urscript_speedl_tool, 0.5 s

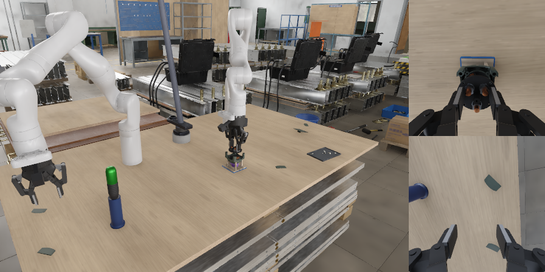R -453 488 713, 6 100 5, -87 7 -48, 57. L 143 531 1177, 0 100 -1, -60 1 80, 37. Camera 645, 0 38 92, 100 -1 0

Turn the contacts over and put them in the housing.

speedl(in_tool([0.032, 0.050, 0.010, -0.11, 0.02, 0.01]), a=5) # right
rq_move(84) # right
speedl(in_tool([0.000, 0.000, 0.000, 0.00, 0.00, 0.00]), a=5) # left
rq_move(174) # left
